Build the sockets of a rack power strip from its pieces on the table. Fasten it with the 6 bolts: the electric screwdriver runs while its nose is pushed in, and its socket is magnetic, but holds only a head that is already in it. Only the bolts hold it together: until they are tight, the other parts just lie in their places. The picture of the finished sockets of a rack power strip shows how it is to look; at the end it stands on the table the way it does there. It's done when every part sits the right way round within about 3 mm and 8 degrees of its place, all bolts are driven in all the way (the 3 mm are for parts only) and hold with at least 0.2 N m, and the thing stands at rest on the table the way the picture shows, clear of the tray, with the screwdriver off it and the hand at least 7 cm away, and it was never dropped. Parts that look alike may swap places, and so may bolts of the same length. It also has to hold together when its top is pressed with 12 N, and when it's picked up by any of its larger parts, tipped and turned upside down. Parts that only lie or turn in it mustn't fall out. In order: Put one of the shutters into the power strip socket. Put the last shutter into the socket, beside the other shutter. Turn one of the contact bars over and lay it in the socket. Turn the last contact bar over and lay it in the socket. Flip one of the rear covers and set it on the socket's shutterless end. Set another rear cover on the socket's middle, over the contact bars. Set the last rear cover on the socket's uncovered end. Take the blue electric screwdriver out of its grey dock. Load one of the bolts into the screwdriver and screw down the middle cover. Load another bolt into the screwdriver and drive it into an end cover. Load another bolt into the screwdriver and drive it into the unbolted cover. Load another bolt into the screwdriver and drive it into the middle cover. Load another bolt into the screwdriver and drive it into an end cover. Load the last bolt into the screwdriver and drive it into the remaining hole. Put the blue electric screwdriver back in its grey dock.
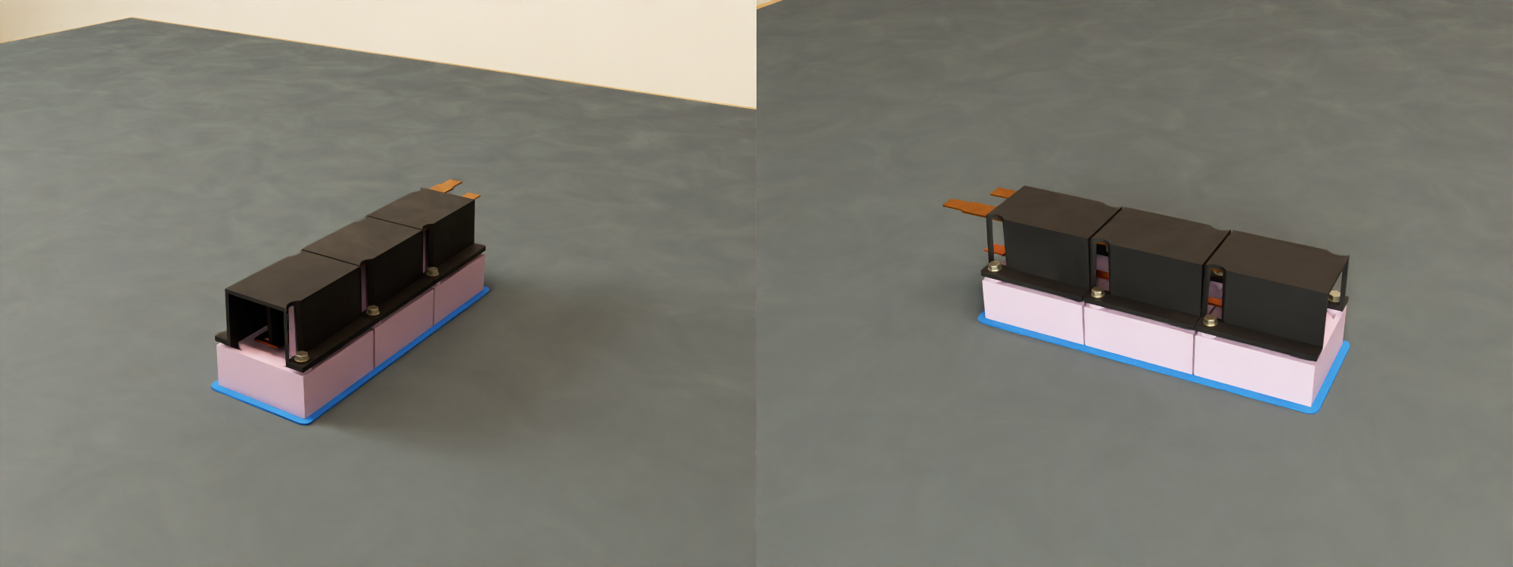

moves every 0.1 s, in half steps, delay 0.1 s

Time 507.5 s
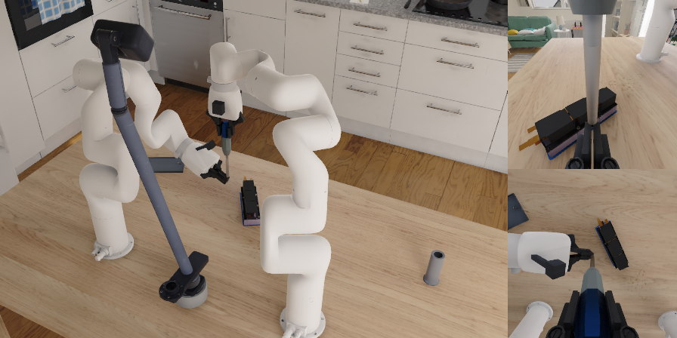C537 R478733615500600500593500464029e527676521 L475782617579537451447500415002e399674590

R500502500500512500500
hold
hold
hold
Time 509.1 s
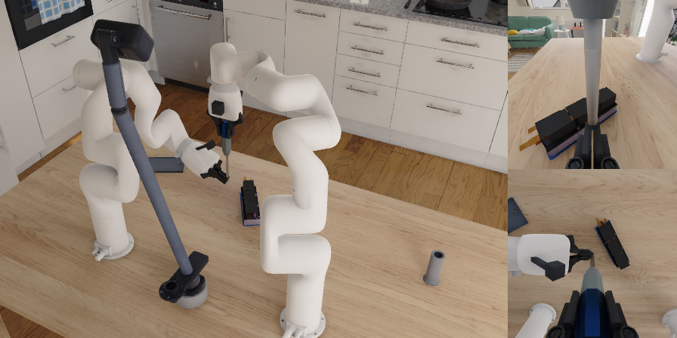C537 R478734615500600500591500459029e527676520 L475782617579537451447500415002e399674590

R500500500500480500500
R500500500500468500500
R500500500500462500500
R500500500498462500500
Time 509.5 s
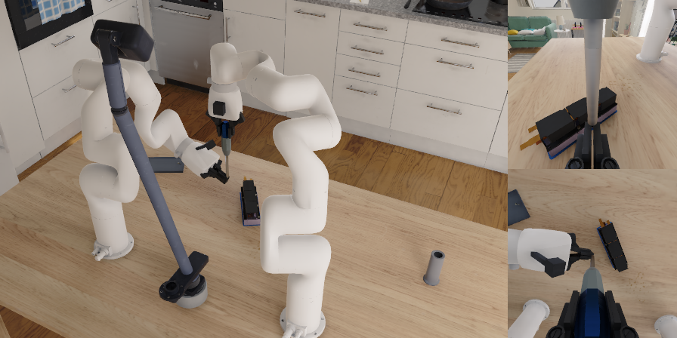C537 R478734615500600500597500474029e528676520 L475782617579537451447500415002e398674590

R500500500498462500500
R500500500500462500500
R498500500500462500500
R498500500500472500500
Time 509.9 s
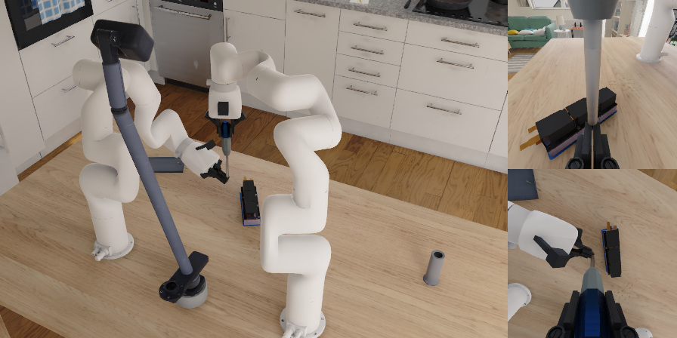C537 R478734615500600500600500502029e528676521 L475782617579537451447500415002e398674590

R500500502498494500500
R500500500500510500500
R500500500500510500500
hold
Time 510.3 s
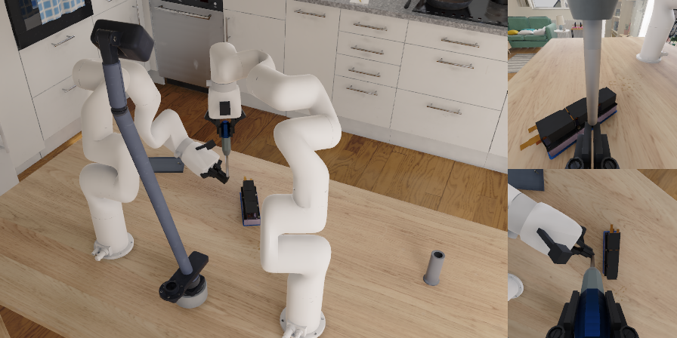C537 R478734615500600500600500505029e528676521 L475782617579537451447500415002e398674590

L500498500
hold
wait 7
L500500500500500500514
L500500500500500500503
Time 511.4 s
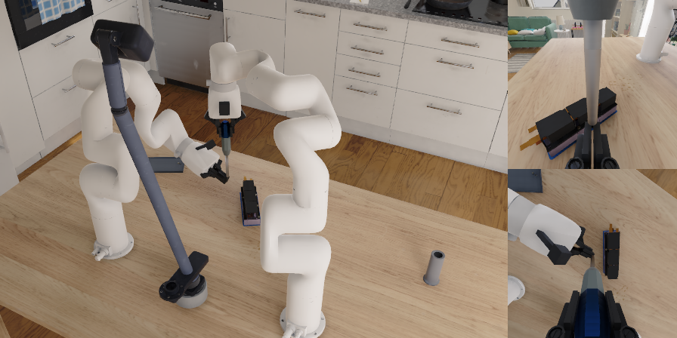C537 R478734615500600499600500505029e528676522 L475782617579537451447500415002e398674590

L498498500
L491496504
R500494500 L482490512
R500492500 L471484519
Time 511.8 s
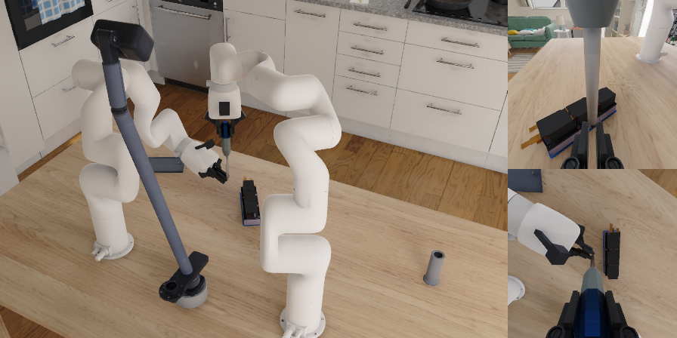C537 R478734615500600499600500505029e528676522 L473781618579537451447500415008e398674589

R500488500 L470484521
R500488500 L473488518
R500490500 L485492507
hold
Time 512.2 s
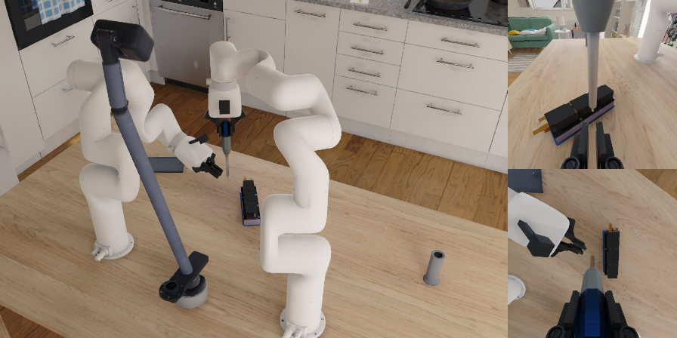C537 R478732615500600499600500505029e528676522 L468778621579537451447500415008e396673588

hold
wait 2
L500500500
hold
hold
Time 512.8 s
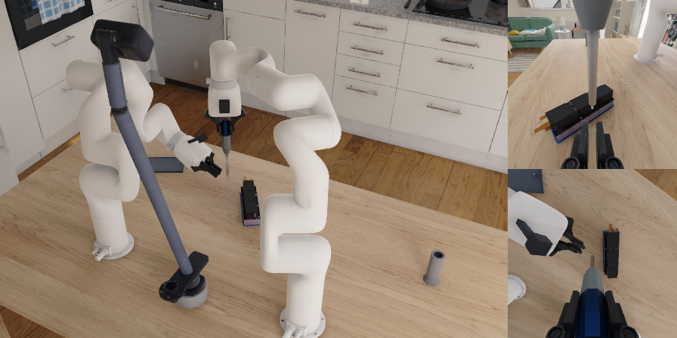C537 R478732615500600500600500505029e528676522 L468778622579537451447500415008e396673588

hold
hold
hold
hold
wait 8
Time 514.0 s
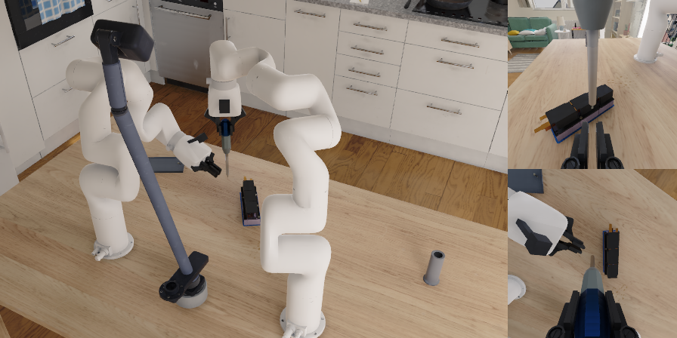C537 R478732615500600500600500505029e528676522 L468778622579537451447500415008e396673588

hold
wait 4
R500498500500502500500 L500500500500500500503
R503502495500508500500 L497502503497498503500
R508506490500516500500 L493502508490494510500
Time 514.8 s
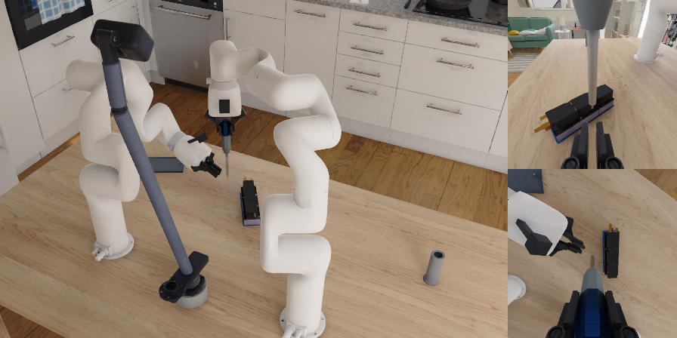C537 R478732615500600499600500504029e528676521 L468778622579537451447499415008e396673588

R520516477500532500500 L489506517480486523500
R532526466500550500500 L485508524470478533500
R540534458500566502500 L478512531462470543500
R547538453500576500500 L474514539456464551500
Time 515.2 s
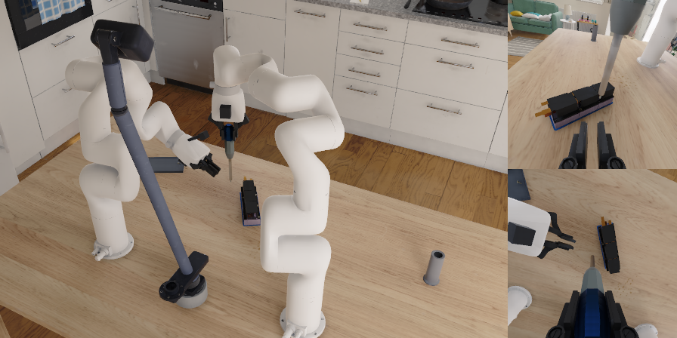C537 R482737610500600500597500476029e529672512 L465780625577543453460476412011e395673587

R546542457500570500500 L473516543454460553500
R533548462500554500500 L471518543455456555500
R520548479500532500500 L470518541456454553500
R508548490500514500500 L469516544458448550500
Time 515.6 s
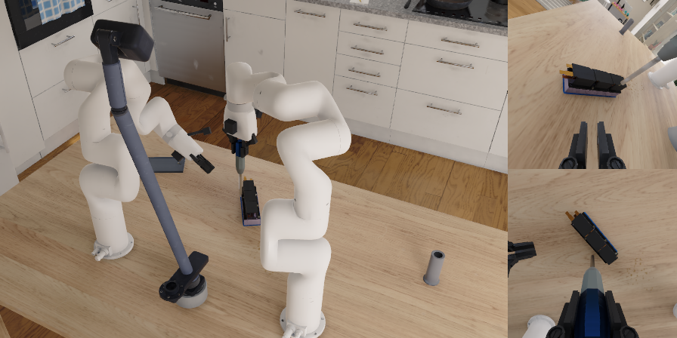C537 R490746601499600500577500436029e530670502 L459783634571557458502440420011e395673587

R502538498500504500500 L465518545458446550500
R500526498 L468516542461446547500
R498510500 L467516544463442547500
L470516541463440545500
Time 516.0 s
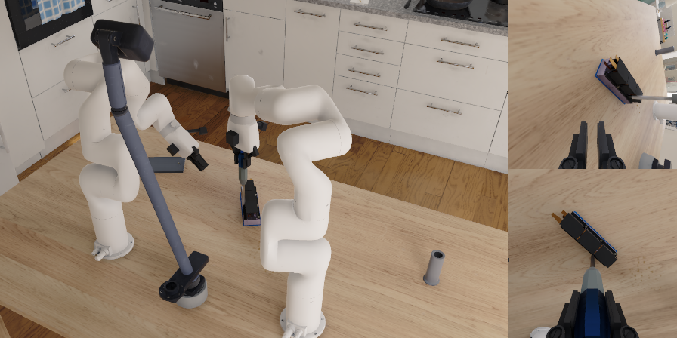C537 R491753601499600500574501433029e530670503 L452787643564569466551429451011e395673587

R500500498 L472516541465438545500
L472516541466436542500
R500498500 L470516541470434541500
L470516539472434539500
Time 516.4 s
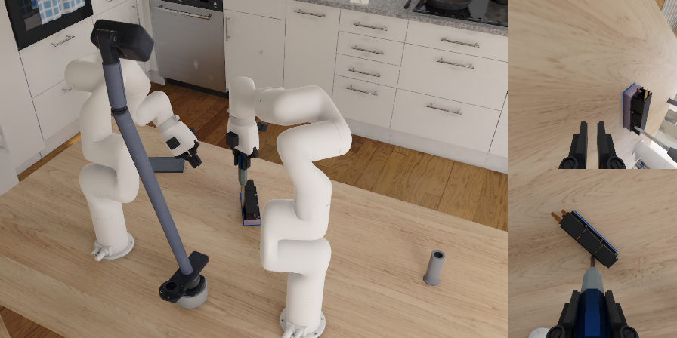C537 R491754601499600500574501433029e530670503 L446790652554580474583444500011e396673589

L473514543475430536500
L473514545477430536500
L473516545479428533500
L473516543480426531500
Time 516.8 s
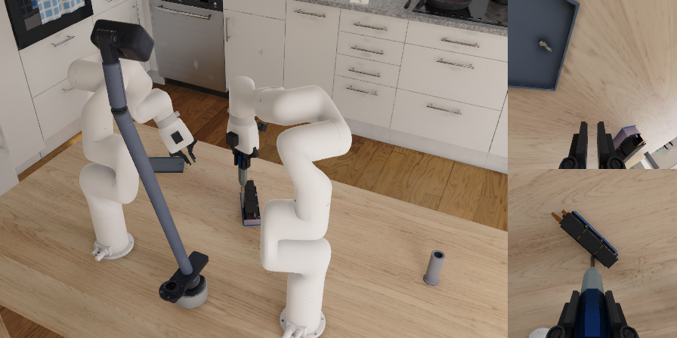C537 R491754601499600500574501433029e530670503 L440794661542589482581471551011e398674591

L470516541482424531500
L468512542486424528500
L471512537489432525500
L476510532492440520500
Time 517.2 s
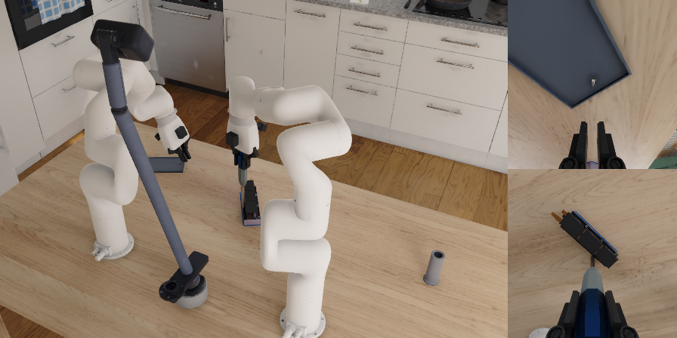C537 R491754601499600500574501433029e530670503 L433797670531595491545494589011e400676593

L484510522495454515500
L487506513498470509500
L497502507499486504500
L497500503500494502500
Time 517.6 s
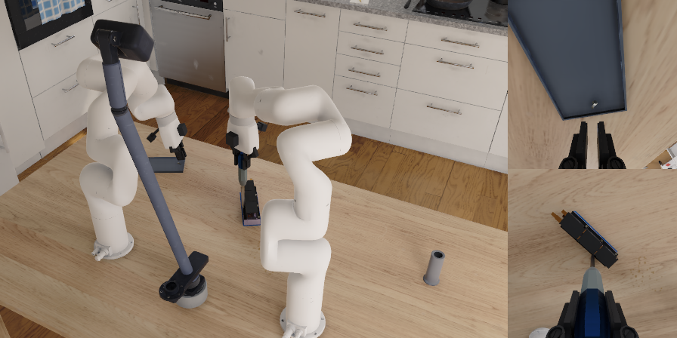C537 R491754601499600500574501433029e530670503 L430798674524597495518500598011e402676594

hold
hold
hold
hold
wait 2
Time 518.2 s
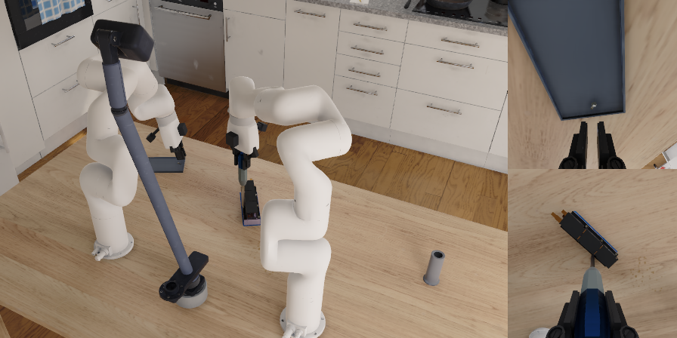C537 R491754601499600500574501433029e530670503 L430798674524597496517500599011e402676593

hold
hold
hold
hold
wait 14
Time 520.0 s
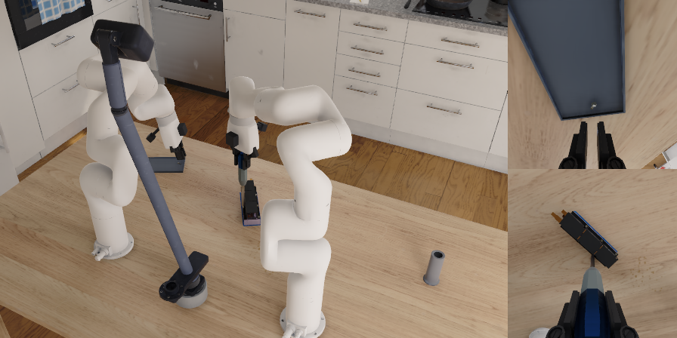C537 R491754601499600500574501433029e530670503 L430798674524597496517500599011e402676593

hold
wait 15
R502498500 L500504500
R508500498 L500512502
R507502496 L502524502
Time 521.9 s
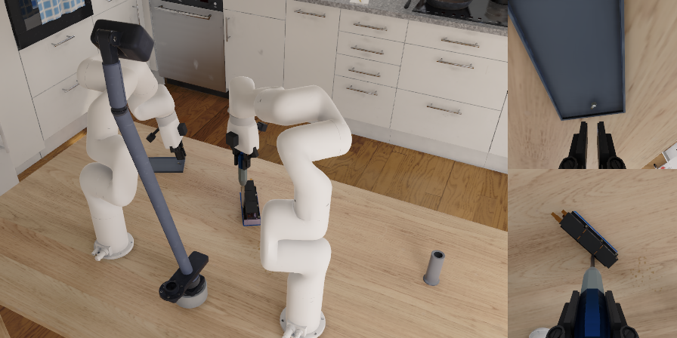C537 R491754601499600500575501433029e530670503 L430799674524597496517500599011e402677594

L502532502
R500498500 L502530500
L500520500
L502510500
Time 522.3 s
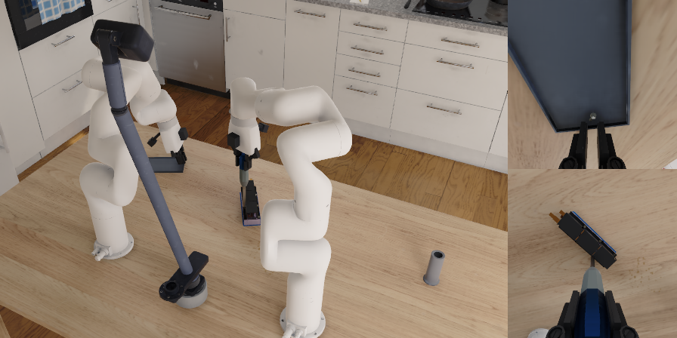C537 R492754600499600500575501433029e530670502 L430805674524597496517500599011e404679597

L500506500
L500504498500502500489
hold
hold
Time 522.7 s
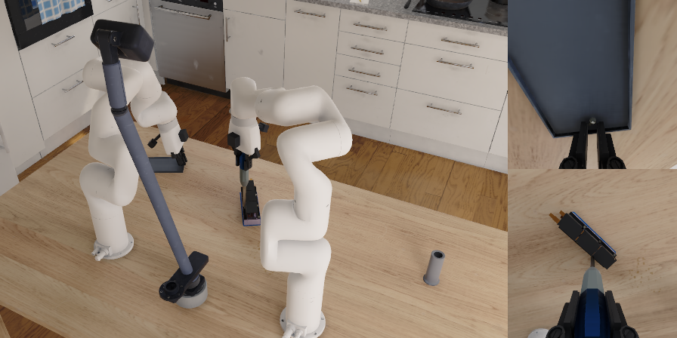C537 R492754600499600500574501433029e530670502 L430805674524597496517500598010e404679598

hold
L500504498
hold
hold
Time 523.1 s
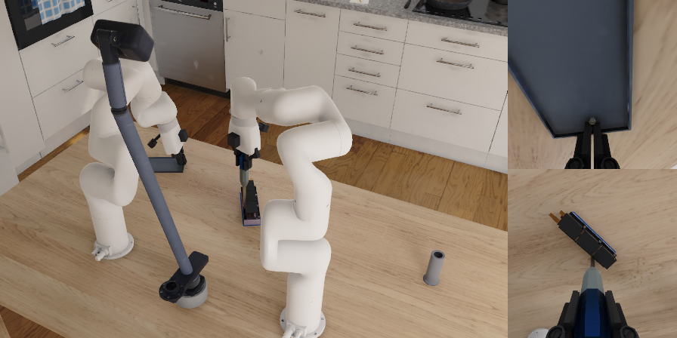C537 R492754600499600500574501433029e530670502 L430805674524597496518500598002e404679598

hold
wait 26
R500500500 L500500498
R500502500 L500494498
R500504498 L500482500
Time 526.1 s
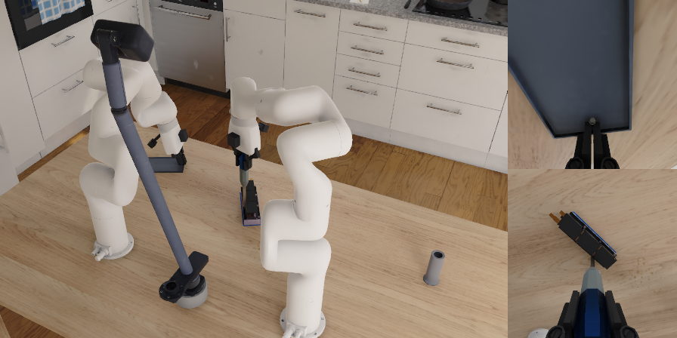C537 R492755600499600500574501433029e530670503 L430805674524597496518500598002e404679597

R498504498 L502468502
R498502500 L502466500
R500502500 L500472498
R500502500 L498484498
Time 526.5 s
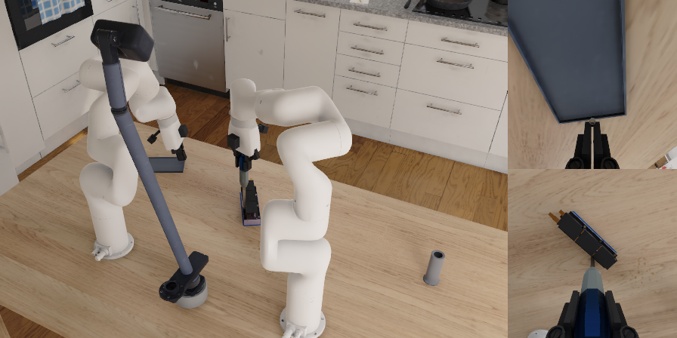C537 R492756600499600500575501433029e530670503 L430799674524597496518500598002e402677594

R502504500
R500504500
hold
hold
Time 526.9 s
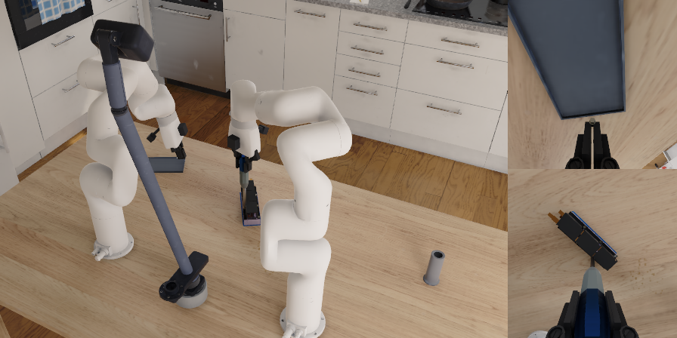C537 R492756600499600500574501433029e530670503 L430798674524597496518500598002e402676593

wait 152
R500504500
R500506500
R500508500
R502508498
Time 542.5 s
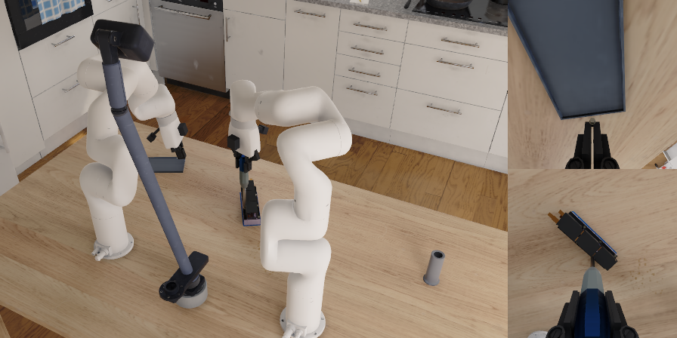C537 R492756600500600500574500433029e530670503 L430798674524597496518500598002e402676593

R502508498
R502508498
R502508498
R501510496
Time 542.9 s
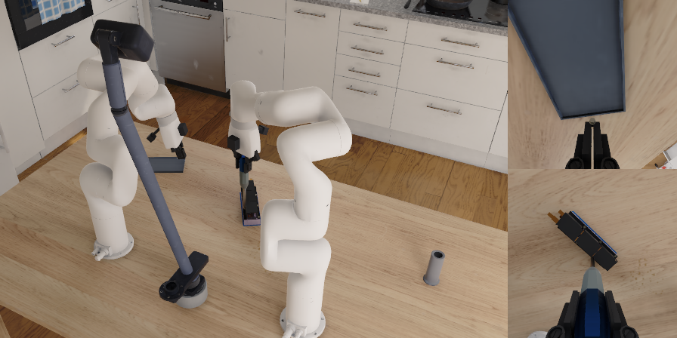C537 R492757600499600500575501433029e530670503 L430798674524597496518500598002e402676593

hold
hold
hold
hold
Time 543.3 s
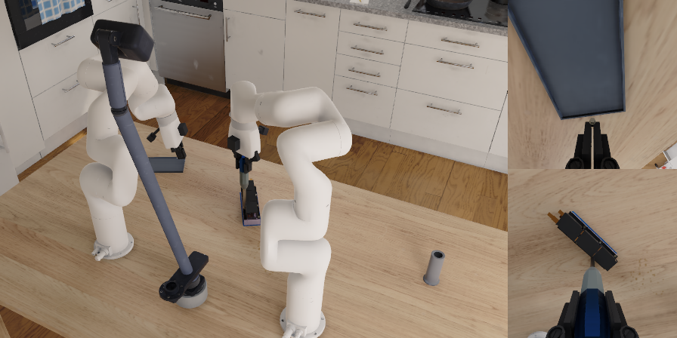C537 R492757600499600501575501433029e530670502 L430798674524597496518500598002e402676593

hold
hold
hold
hold
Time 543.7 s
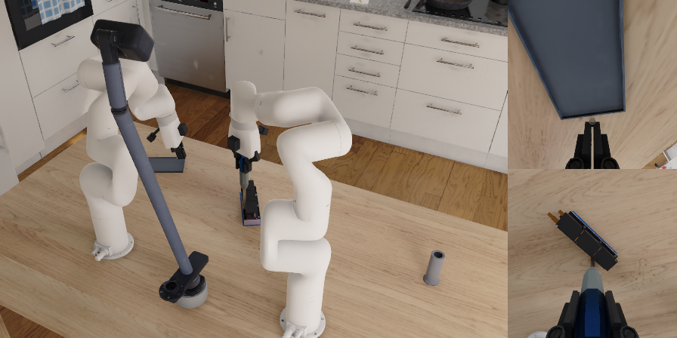C537 R492757600499600501575501433029e530670502 L430798674524597496518500598002e402676593

R501510496 L505496495500508498500
L512492489501520496500
L524484480502536491500
R502510498 L532480468504552489500
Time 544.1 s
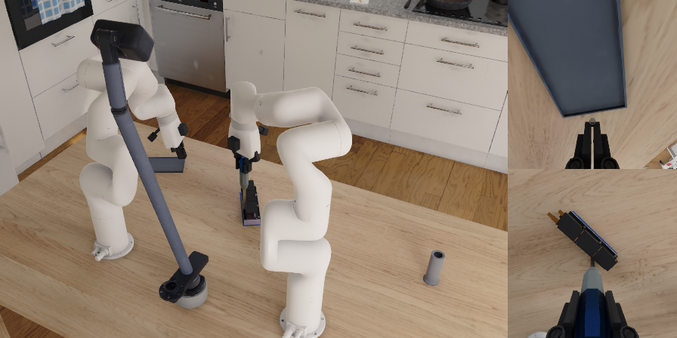C537 R492757600499600501575501433029e530670502 L432797673525597494527499596002e401676592

L540474460506566482500
L545470455507574478500
L547468455509578476500
R502510498 L550468456511576475500
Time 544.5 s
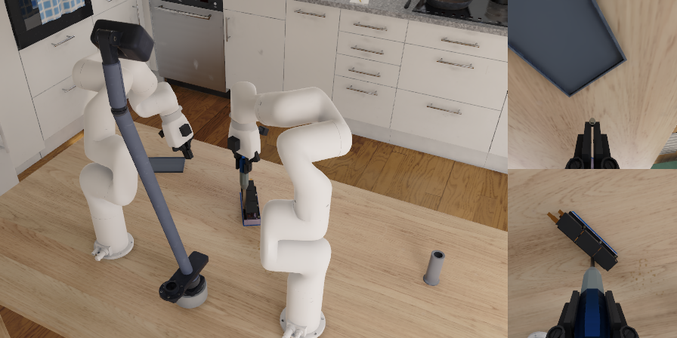C537 R492757600499600501575501433029e530670502 L441791664532593485568488573002e399674589

L550466456512576471500
L549466454514576468500
R501510496 L547466453515574466500
L548470448517572466500
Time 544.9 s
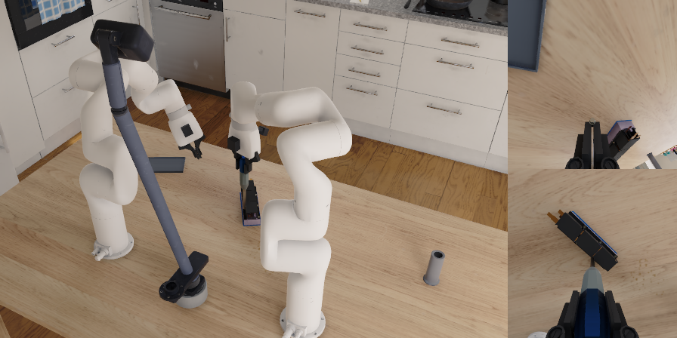C537 R492757600499600501575501433029e530670503 L451784655540588474591466525002e398673586

L547470451519570463500
R502510498 L549472452518570459500
L548478457520568459500
L546486459521566456500
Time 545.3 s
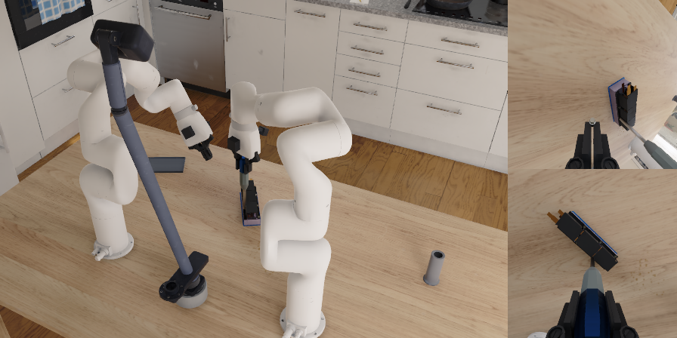C537 R492758600499600501575501433029e530670503 L461778645547580463577443473002e397672584

L547498455523564454500
R501510496 L545508455524560452500
L547512453526560449500
L547512453528558449500
